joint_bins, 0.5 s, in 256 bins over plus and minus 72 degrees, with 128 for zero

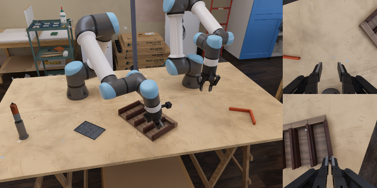R joints 21 33 85 111 73 90, 595 3 858, -22 24 -95, 93 34 -13, 6. L joints -8 -15 126 112 89 -23, 430 330 951, 0 0 -100, -26 -97 0, 40. Camera 1469 -268 1615, -83 18 -53, 20 98 1

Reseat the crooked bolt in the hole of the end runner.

128 129 128 129 128 128 1 128 128 128 128 128 128 120
